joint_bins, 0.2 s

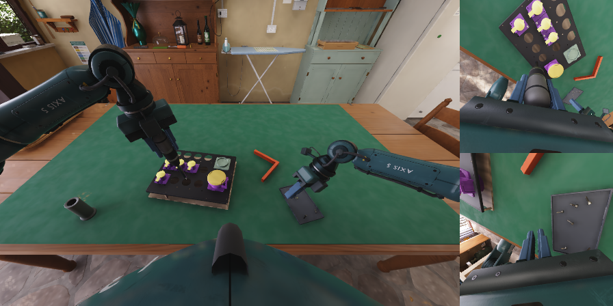R joints 66 63 -84 107 -77 64 14, 391 -208 69, -12 47 -87, 33 -81 -49, 8. L joints 80 48 -63 113 -87 102 -86, 422 173 254, 4 -16 -99, 51 -85 16, 35. Torso joints 367. Base. Head 0 44. Camera 111 0 538, 72 0 -70, 0 -100 0

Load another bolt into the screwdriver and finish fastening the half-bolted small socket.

132 128 126 131 120 130 178 21 133 141 122 115 125 136 81 59 126 128 128 128 128 128
